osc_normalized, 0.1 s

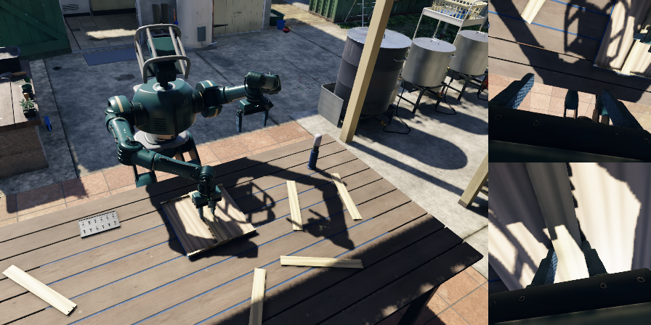R 541 -20 27, 0 0 -100, 0 -100 0, 40. L 414 244 318, 0 0 -100, 0 -100 0, 110. Base. Camera 1486 -445 1104, -67 42 -61, 49 87 6

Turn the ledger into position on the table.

[0.000, 0.000, -0.011, 0.000, 0.000, 0.000, 0.45, 0.000, 0.000, 0.000, 0.000, 0.000, 0.000, -1.00, 0.000, 0.000, 0.000]
